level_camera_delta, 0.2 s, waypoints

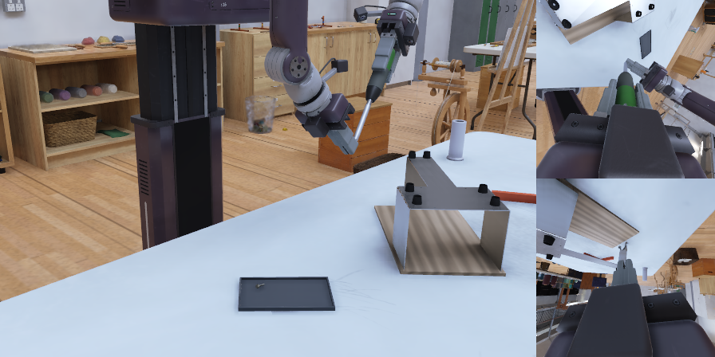R 161 298 1086, 56 75 35, -70 21 68, 2. L 237 167 1194, -34 75 -57, -38 -67 -64, 32. Base. Camera 1231, 0 32 95, 100 -1 0

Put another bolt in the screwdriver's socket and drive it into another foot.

R500499501501500499498 L498502498500500500490 B500500500
